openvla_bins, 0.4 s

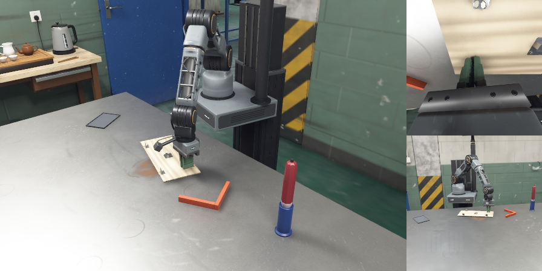R -60 101 1283, 2 88 47, -56 -38 74, 5. Base. Camera 1477, -2 -88 -47

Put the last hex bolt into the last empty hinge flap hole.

128 131 129 128 128 128 14 128 128 128
